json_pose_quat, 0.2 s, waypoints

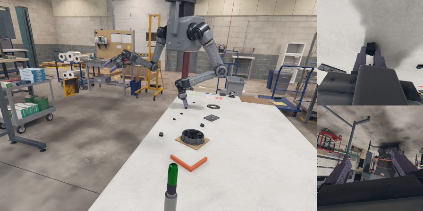R 592 -279 322, 81 -9 -58, -14 93 -35, 94. L 56 182 30, -23 26 -94, -75 -66 0, 20. Base. Camera 1094 1241 549, -54 -77 -34, -83 56 4
{"right": {"position": [0.592, -0.279, 0.322], "rotation": [0.442, -0.144, 0.877, -0.126], "gripper": 0.094}, "left": {"position": [0.056, 0.182, 0.030], "rotation": [0.073, -0.897, 0.404, 0.162], "gripper": 0.020}, "base": [0.000, 0.000, 0.000]}

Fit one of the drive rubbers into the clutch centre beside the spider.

{"right": {"position": [0.592, -0.278, 0.322], "rotation": [0.437, -0.143, 0.879, -0.126]}, "left": {"position": [0.056, 0.182, 0.038], "rotation": [0.074, -0.898, 0.404, 0.158], "gripper": 0.010}}
